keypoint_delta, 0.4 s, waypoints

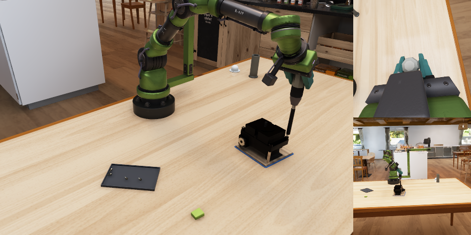R 342 303 769, 48 74 47, 70 0 -71, 35. Camera 553, 0 48 88, 100 0 0

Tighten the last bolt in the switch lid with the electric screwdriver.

R499501500524500475476500525
